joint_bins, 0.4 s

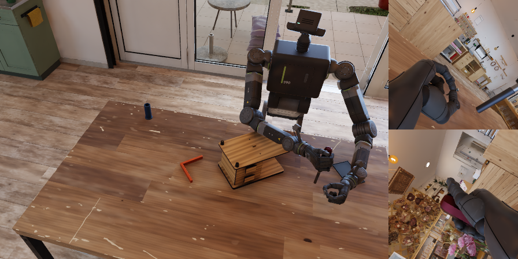R joints 56 -3 -48 67 14 2 117, 616 193 1123, 6 96 28, 99 -9 11, 0, tips 66 97 77, 21 33 81, 5 28 67, -11 26 61, -27 36 71. L joints 36 32 -32 68 141 -23 -12, 648 181 921, 30 -95 -1, -95 -30 -5, 0, tips 18 -41 105, 21 -53 107, 7 -45 62, -10 -43 56, -22 -42 51. Torso joints 285. Base. Camera 1574 -128 2065, -70 -20 -69, -27 96 -1

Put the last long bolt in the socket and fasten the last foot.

127 127 128 127 128 128 127 0 128 128 128 128 128 128 128 128 128 128 128 128 128 128 128 126 89 168 95 126 106 109 0 129 128 128 128 128 128 128 128 128 128 128 128 128 128 128 129 128 128 128
